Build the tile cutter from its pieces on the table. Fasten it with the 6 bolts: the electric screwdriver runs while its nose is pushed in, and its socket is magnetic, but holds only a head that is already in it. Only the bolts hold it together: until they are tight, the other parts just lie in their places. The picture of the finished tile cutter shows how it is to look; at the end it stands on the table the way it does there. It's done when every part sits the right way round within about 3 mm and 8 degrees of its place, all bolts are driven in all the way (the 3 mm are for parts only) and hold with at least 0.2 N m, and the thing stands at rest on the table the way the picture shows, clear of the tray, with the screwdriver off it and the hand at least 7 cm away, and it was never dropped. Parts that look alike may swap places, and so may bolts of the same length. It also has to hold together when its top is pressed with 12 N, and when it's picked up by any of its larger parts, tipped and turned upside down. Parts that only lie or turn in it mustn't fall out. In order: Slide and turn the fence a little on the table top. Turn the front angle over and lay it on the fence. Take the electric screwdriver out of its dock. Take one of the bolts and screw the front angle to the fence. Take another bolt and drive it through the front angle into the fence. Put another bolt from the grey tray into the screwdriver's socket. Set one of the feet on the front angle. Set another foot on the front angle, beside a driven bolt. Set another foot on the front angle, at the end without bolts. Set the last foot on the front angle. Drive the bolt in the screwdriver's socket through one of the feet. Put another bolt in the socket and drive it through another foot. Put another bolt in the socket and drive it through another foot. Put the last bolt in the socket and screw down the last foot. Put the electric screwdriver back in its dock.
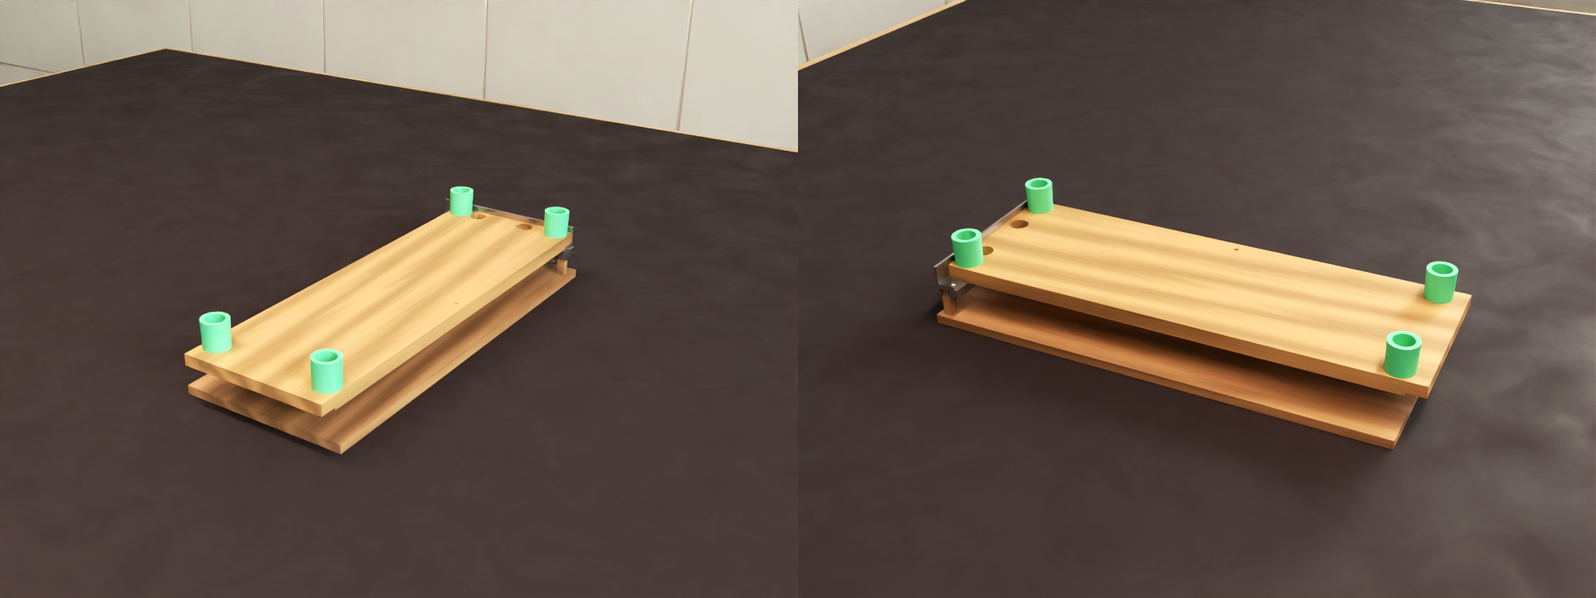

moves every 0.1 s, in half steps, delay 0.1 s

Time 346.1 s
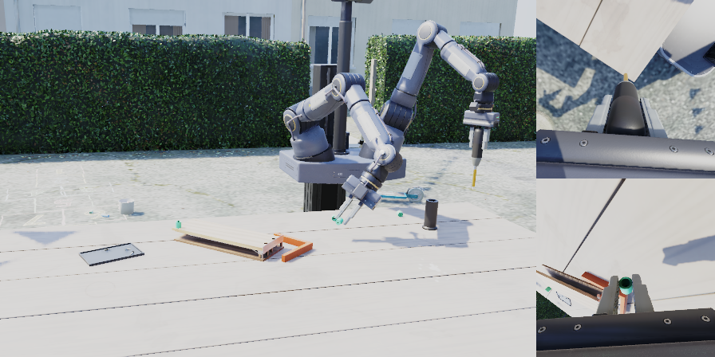C513 R552618621441580486578552466017e563523687 L691578719500600500432500573036e657477776

R452492464526444515500
R449494464525446516500
R449496464526446519500
R448498466528446520500
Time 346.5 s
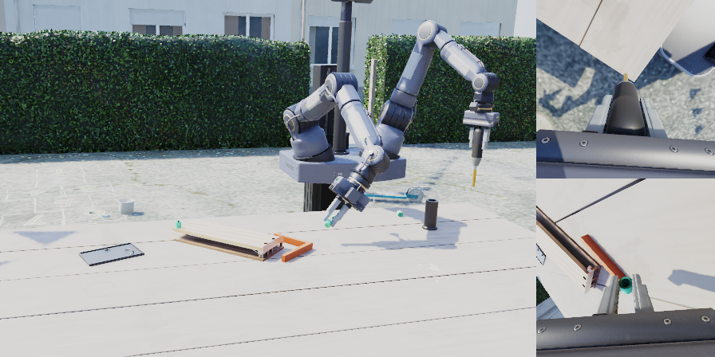C513 R541617613440576477576564512017e557523684 L691578719500600500432500573036e657477776

R450496467528448520500
R452492466525448521500
R451490465526448524500
R449492464526450526500
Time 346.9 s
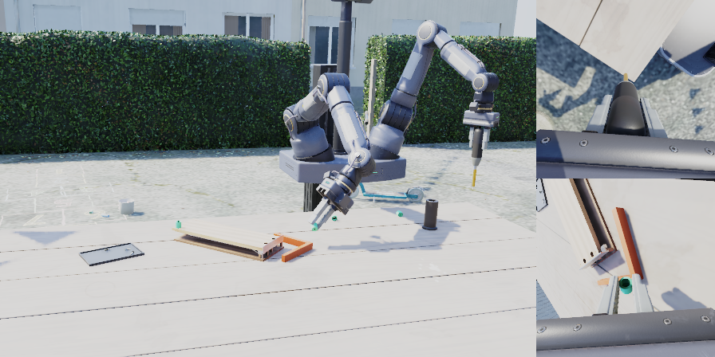C513 R530616605439572468552567552017e551523682 L691578719500600500432500573036e657477776

R449492464526450526500
R449492464528450527500
R452490466526452528500
R452492466526452531500
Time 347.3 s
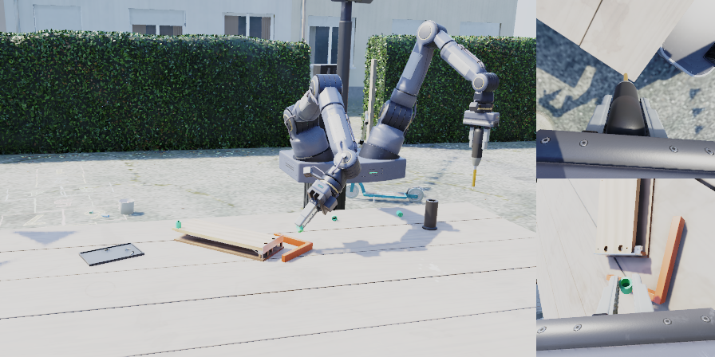C513 R519615597439568460514560579017e545525681 L691578719500600500432500573036e657477776

R450494467528452532500
R450494467526454531500
R450494467525454533500
R450496467526454535500
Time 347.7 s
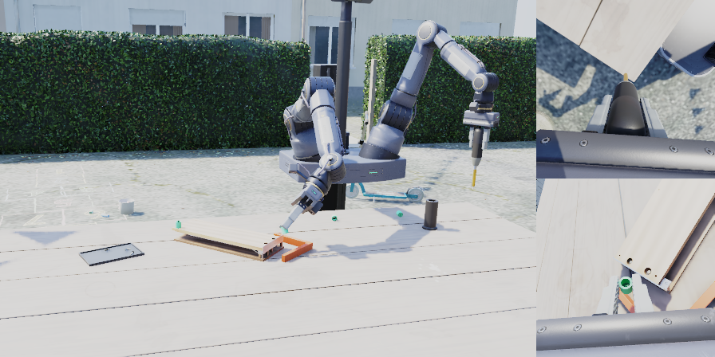C513 R508614590439563451472540587017e539527679 L691578719500600500432500573036e657477776

R451500465525456537500
R455506466523460536500
R463510468521464532500
R474508476517472523500
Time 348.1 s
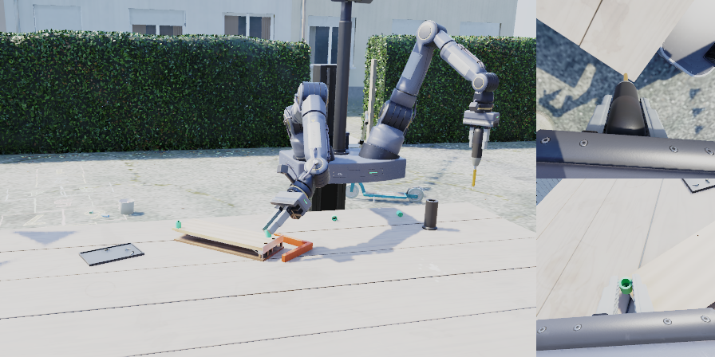C513 R498615582440557444438511578017e534534677 L691578719500600500432500573036e657477776

R484502488508484514500
R490500497503492506500
R497500501
hold
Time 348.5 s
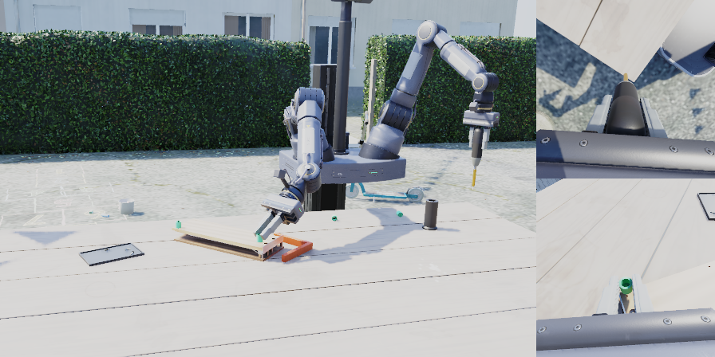C513 R494616579441555441429500570017e533535676 L691578719500600500432500573036e657477776

R501498503500500500500
hold
hold
hold
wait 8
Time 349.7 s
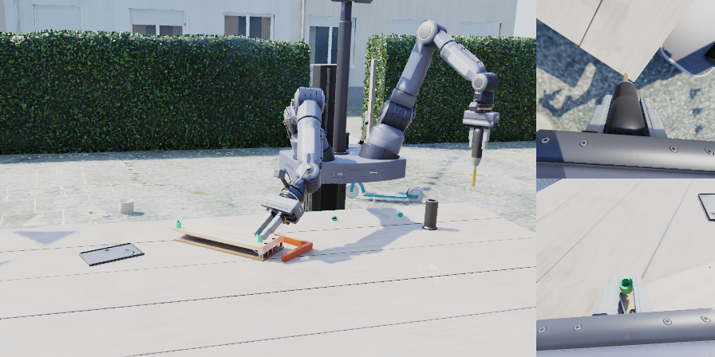C513 R495616579441555441429500570017e533535676 L691578719500600500432500573036e657477776

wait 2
R499500502
R503506504
R504514505
R504516505
R500514504
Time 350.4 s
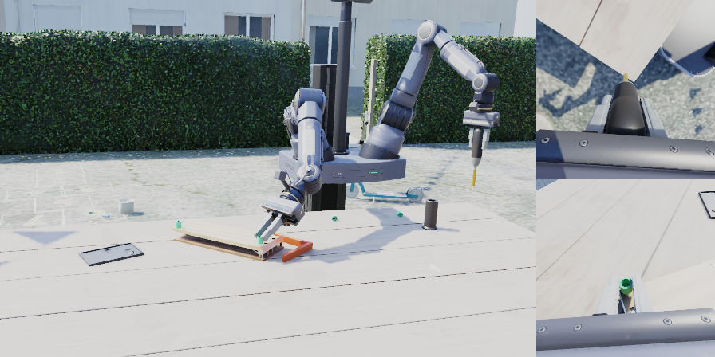C513 R495618580441555441429500570017e534537676 L691578719500600500432500573036e657477776

R500508504
R501504503
R503504504
hold
